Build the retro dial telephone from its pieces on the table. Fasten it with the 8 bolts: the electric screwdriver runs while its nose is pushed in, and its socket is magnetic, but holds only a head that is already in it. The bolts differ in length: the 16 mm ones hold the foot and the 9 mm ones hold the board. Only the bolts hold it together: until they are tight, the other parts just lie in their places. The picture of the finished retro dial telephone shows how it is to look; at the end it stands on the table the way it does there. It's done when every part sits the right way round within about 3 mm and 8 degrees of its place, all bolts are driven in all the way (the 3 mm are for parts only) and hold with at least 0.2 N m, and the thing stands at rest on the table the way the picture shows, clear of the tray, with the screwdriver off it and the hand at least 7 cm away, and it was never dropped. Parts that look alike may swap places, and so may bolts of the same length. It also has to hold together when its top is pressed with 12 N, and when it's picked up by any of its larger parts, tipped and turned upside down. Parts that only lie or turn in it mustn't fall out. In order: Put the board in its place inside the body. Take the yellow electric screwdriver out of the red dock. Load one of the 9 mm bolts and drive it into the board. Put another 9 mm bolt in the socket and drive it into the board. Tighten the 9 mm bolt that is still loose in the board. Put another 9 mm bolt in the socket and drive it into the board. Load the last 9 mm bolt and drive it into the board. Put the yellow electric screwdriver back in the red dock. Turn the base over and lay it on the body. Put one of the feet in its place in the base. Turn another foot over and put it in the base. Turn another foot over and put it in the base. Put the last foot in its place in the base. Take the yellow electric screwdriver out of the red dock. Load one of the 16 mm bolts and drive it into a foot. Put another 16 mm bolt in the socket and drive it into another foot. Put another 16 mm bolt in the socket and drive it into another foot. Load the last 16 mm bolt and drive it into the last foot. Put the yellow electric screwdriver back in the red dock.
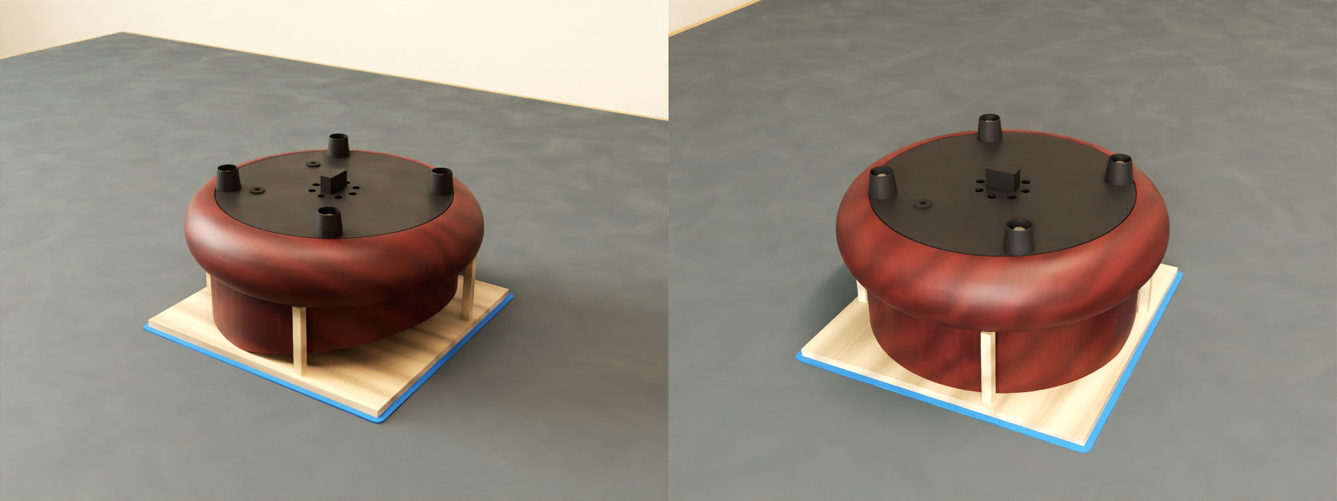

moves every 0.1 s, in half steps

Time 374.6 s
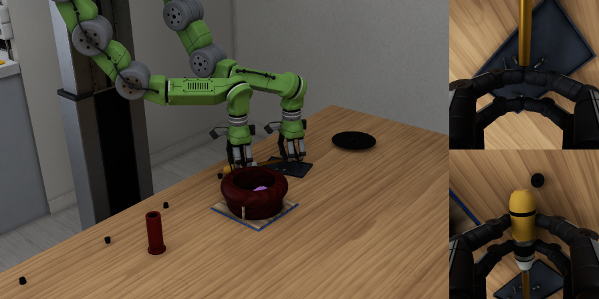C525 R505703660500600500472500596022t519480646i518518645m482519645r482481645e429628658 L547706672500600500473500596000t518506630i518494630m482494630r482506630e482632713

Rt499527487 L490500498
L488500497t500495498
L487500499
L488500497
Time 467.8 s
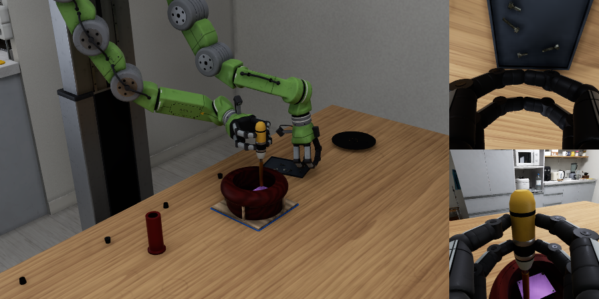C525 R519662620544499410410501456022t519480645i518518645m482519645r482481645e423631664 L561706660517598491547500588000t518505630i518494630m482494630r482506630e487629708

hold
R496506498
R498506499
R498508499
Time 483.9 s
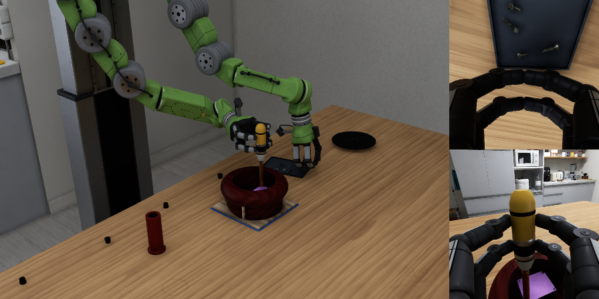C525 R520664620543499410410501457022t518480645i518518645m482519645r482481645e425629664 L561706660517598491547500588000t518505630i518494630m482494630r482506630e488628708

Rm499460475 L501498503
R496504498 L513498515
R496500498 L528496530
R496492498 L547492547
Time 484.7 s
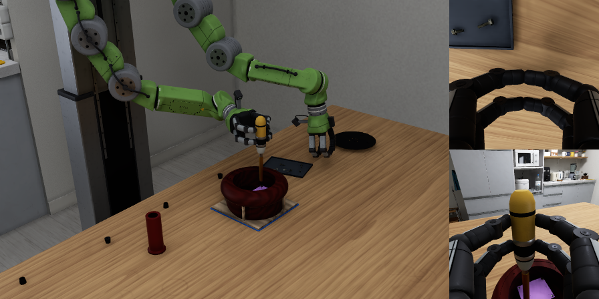C525 R519657620543500410410501457022t518480645i518518645m482519645r482481645e421630663 L575704675516598491547500588000t518505630i518494630m482494630r482506630e495626711

R493440501501500498500r499540477
R495440498506502496500r499540477
R494446495511504496500m499460475r499540477
R492458492517506492500m499460475r499540477
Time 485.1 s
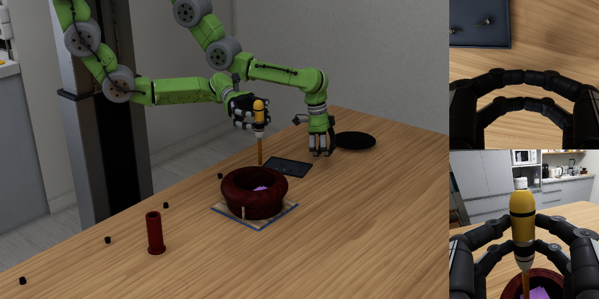C525 R518646619542504409409505458022t518480645i518518645m482519645r482481645e417631663 L575704675517598491547500588000t518505630i518494630m482494630r482506630e496626711

R488472492523508488500i499461476m499460475r499540477
R483486494528510486500i499461476m499460475r499540477
R480500496530510487500i499461476m499460475r499540477
R479512497531512485500m499460475r499540477
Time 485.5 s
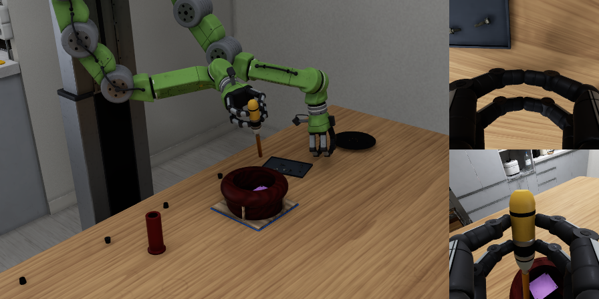C525 R515644618537521409408523468022t518480645i518518645m482519645r482481645e416631662 L575704675517598491547500588000t518505630i518494630m482494630r482506630e496626711

R478522499531512485500i499461476m499460475r499540477
R481524498530514487500i499461476m499460475r499540477
R481524498530516487500i499461476m499460475r499540477
R482524501530516487500i499461476m499460475r499540477
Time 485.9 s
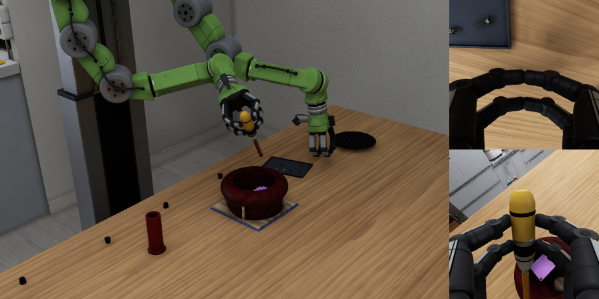C525 R511650618530538413409538485022t518480645i518518645m482519645r482481645e416631661 L575704675517598491547500588000t518505630i518494630m482494630r482506630e496626711

R480528504532516488500i499461476m499460475r499540477
R481532509532516488500i499461476m499460475r499540477
R479534513529518489500i499461476m499460475r499540477
R478536514529518489500i499461476m499460475r499540477
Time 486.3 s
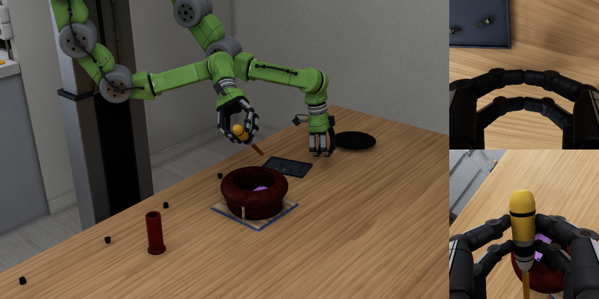C525 R507658620524555420412548506022t518480645i518518645m482519645r482481645e416631661 L575704675517598491547500588000t518505630i518494630m482494630r482506630e496626711

R481538518529518489500i499461476m499460475r499540477
R480538520528520491500i499461476m499460475r499540477
R480536520530520492500i499461476m499460475r499540477
R482534520530520492500i499461476m499460475r499540477
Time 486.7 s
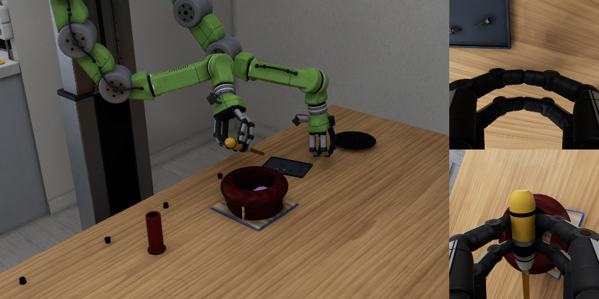C525 R503668625518570431419550530022t518480645i518518645m482519645r482481645e415631660 L575704675517598491547500588000t518505630i518494630m482494630r482506630e496626711

R481530522528520491500i499461476m499460475r499540477
R481528527528522491500i499461476m499460475r499540477
R481526529529522493500i499461476m499460475r499540477
R480526530528522495500i499461476m499460475r499540477
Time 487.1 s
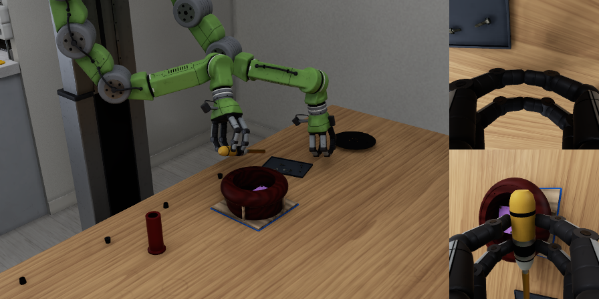C525 R499675631512582445429546553022t518480645i518518645m482519645r482481645e415630660 L575704675517598491547500588000t518505630i518494630m482494630r482506630e496626711

R482528531528524495500i499461476m499460475r499540477
R484530532528524495500i499461476m499460475r499540477
R483530534527522494500i499461476m499460475r499540477
R483530538528522497500i499461476m499460475
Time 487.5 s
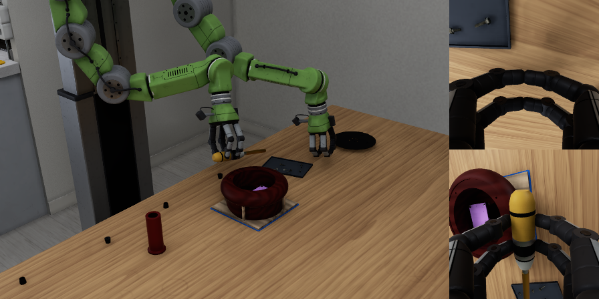C525 R496682639507592461441535573022t518480645i518518645m482519645r482481645e414630659 L575704675517598491547500588000t518505630i518494630m482494630r482506630e496626711

R484530541528524497500i499461476m499460475
R485532539528524497500i499461476m499460475
R483536538527524499500i499461476m499460475r499540476
R484542541528524501500i499461476m499460475r499540476
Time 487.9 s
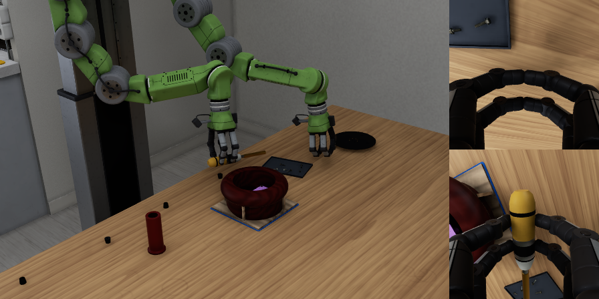C525 R493691648502598480457519588022t518480645i518518645m482519645r482481645e414630658 L575704675517598491547500588000t518505630i518494630m482494630r482506630e496626711

R486548542528524501500i499461476m499460475r499540476
R487550538523522502500i499461476m499460475r499540476
R488548532520518500500i499461476m499460475r499540476
R490538522513512499500i499461476m499460475r499540476
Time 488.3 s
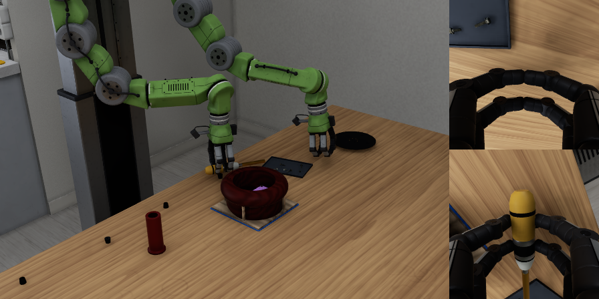C525 R491702657499600496471504596022t518480645i518518645m482519645r482481645e414631658 L575704675517598491547500588000t518505630i518494630m482494630r482506630e496626711

R492526512509506500500i499461476m499460475r499540476
R495510506i499461476m499460475r499540476
Ri499461476m499460475r499540476
Ri499461476m499460475r499540476
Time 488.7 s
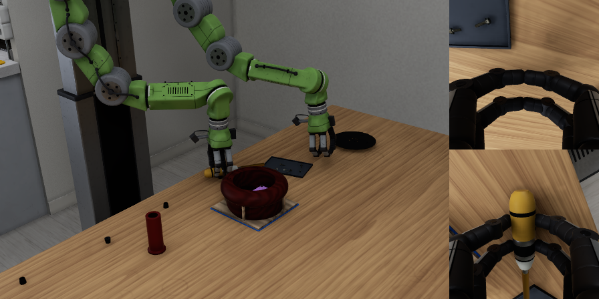C525 R490705658499600499473501596022t518480645i518518645m482519645r482481645e414631658 L575704675517598491547500588000t518505630i518494630m482494630r482506630e496626711

R498498499i499461476m499460475r499540476
Ri499461476m499460475r499540476
Ri499461476m499460475r499540476
Ri499461476m499460475r499540476
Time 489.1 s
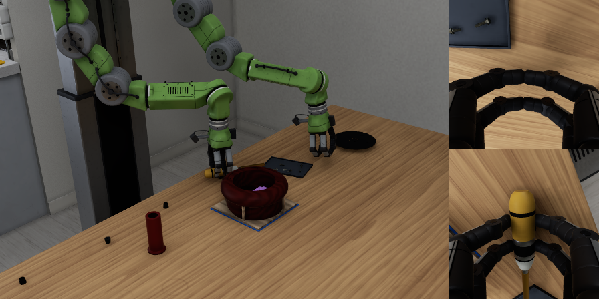C525 R490705658499600499473501596022t518480645i518518645m482519645r482481645e414631658 L575704675517598491547500588000t518505630i518494630m482494630r482506630e496626711

Ri499461476m499460475r499540476
Ri499461476m499460475r499540476
Ri499461476m499460475r499540476
Ri499461476m499460475r499540476 L493498497
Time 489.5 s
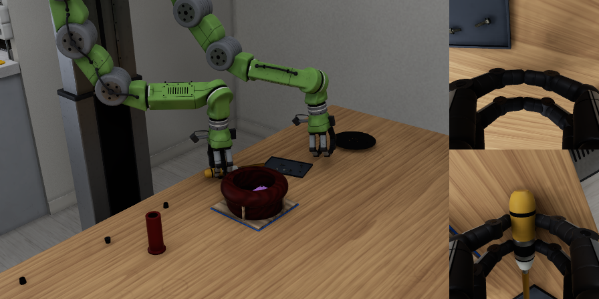C525 R490705658499600499473501596022t518480645i518518645m482519645r482481645e414631658 L575704675517598491547500588000t518505630i518494630m482494630r482506630e496626711

Ri499461476m499460475r499540476 L481500485
Ri499461476m499460475r499540476 L466502469
Ri499461476m499460475r499540476 L448504450
Ri499461476m499460475r499540476 L438508442
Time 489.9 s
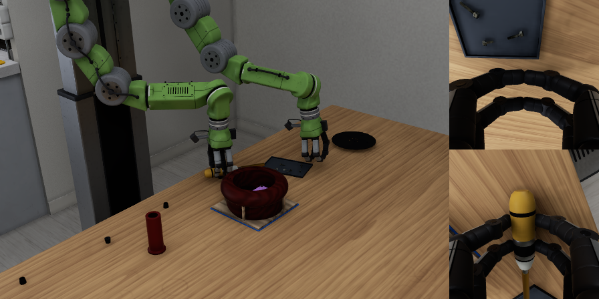C525 R490705658499600499473501596022t518480645i518518645m482519645r482481645e414631658 L567705666517598492547499588000t518505630i518494630m482494630r482506630e491627710

Ri499461476m499460475r499540476 L447506452
Ri499461476m499460475r499540476 L464504468
Ri499461476m499460475r499540476 L482500486
Ri499461476m499460475r499540476
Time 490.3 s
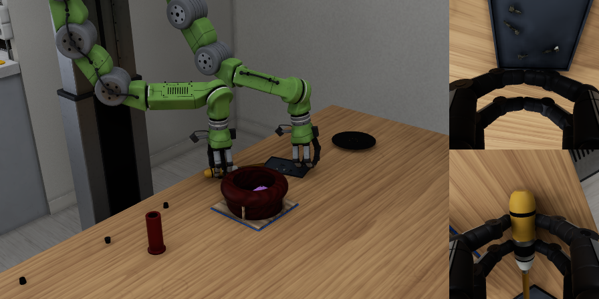C525 R490705658499600499473501596022t518480645i518518645m482519645r482481645e414631658 L560706660517598492547499588000t518505630i518494630m482494630r482506630e487628709

Ri499461476m499460475r499540476 L500498500
Ri499461476m499460475r499540476
Ri499461476m499460475r499540476
Ri499461476m499460475r499540476
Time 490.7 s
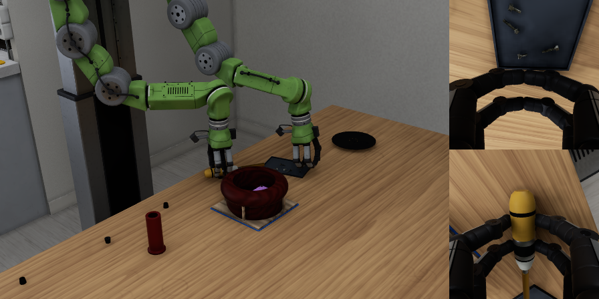C525 R490705658499600499473501596022t518480645i518518645m482519645r482481645e414631658 L561706660517598491547500588000t518505630i518494630m482494630r482506630e487628709

Rt501528486i499461476m499460475r499540476
Ri499461476m499460475r499540476
Ri499461476m499460475r499541476
Ri499461476m499460475r499541476
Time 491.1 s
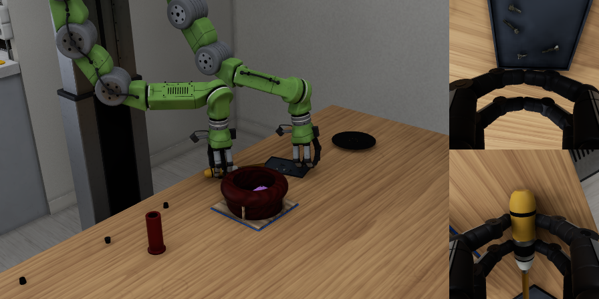C525 R490705658499600499473501596022t519480645i518518645m482518645r482481645e414631658 L561706660517598491547500588000t518505630i518494630m482494630r482506630e487628709

Ri499461476m499460475r499541476
Ri499461476m499460475r499541476
Ri499461476m499460475r499541476
Ri499461476m499460475r499541476
Ri499461476m499460475r499541476
Ri499461476m499460475r499541476
Ri499461476m499460475r499541476
Ri499461476m499460475r499541476
Ri499461476m499460475r499541476
Ri499461476m499460475r499541476
Ri499461476m499460475r499541476
Ri499461476m499460475r499541476
Ri499461476m499460475r499541476
Rt499528486m499460475r499541476
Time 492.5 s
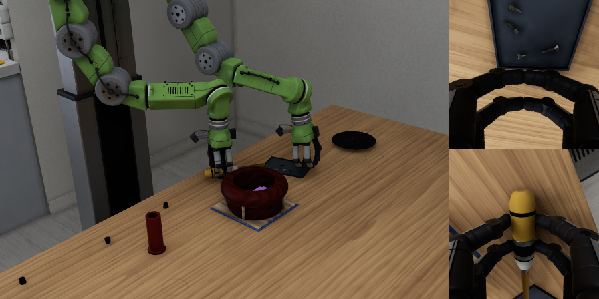C525 R490705658499600499473501596022t519480645i518518645m482518645r482481645e414631658 L561706660517598491547500588000t518505630i518494630m482494630r482506630e487628709

Rm499460475r499541476
Rm499460475r499541476
Ri499461477m499460475r499541476
Ri499461477m499460475r499541476
Ri499461477m499460475r499541476
R496496498i499461477m499460475r499541476 L497500501
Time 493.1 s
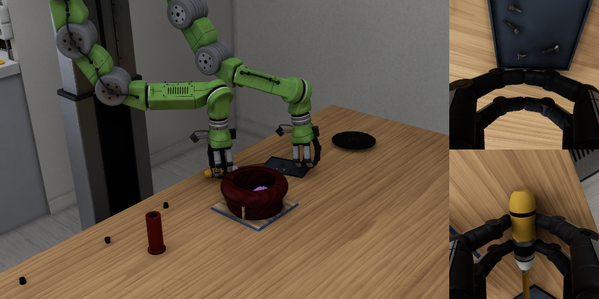C525 R490705658499600499473501596022t518480645i518518645m482519645r482481645e414631658 L561706660517598491547500588000t518505630i518494630m482494630r482506630e487628709

R489494495i499461477m499460475r499541476 L498504499
R485494493501502498500i499461477m499460475r499541476 L498510499
R489496495i499461477m499460475r499541476 L497516501
R495496496500500500500i499461477m499460475r499541476 L497520503
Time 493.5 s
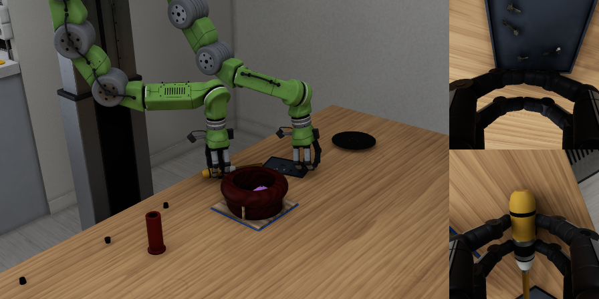C525 R488704657500600499473501596022t518480645i518518645m482519645r482481645e412632657 L561709660517598491547500588000t518505630i518494630m482494630r482506630e488628708

R498498499i499461477m499460475r499541476 L497518501
Ri499461477m499460475r499541476 L495514502
Ri499461477m499460475r499541476 L492508503
Ri499461477m499460475r499541476 L489504506
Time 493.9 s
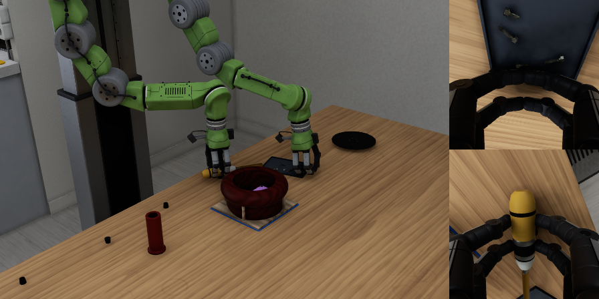C525 R488705657499600499473501596022t518480645i518518645m482519645r482481645e412632657 L560712661517598491547500588000t518505630i518494630m482494630r482506630e488628708

Ri499461477m499460475r499541476 L487500505
Ri499461477m499460475r499541476 L487500505
Ri499461477m499460475r499541476 L487500505
Ri499461477m499460475r499541476 L489500504
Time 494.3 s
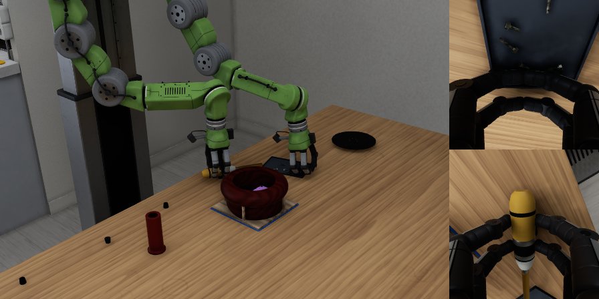C525 R488704657499600499473501596022t518480645i518518645m482519645r482481645e412632657 L558712662517598491547500588000t518505630i518494629m482494630r482506630e486629709

Ri499461477m499460475r499541476 L492500503i500512493
Ri499461477m499460475r499541476
Ri499461477m499460475r499541476 L495500502
Ri499461477m499460475r499541476 L495498502
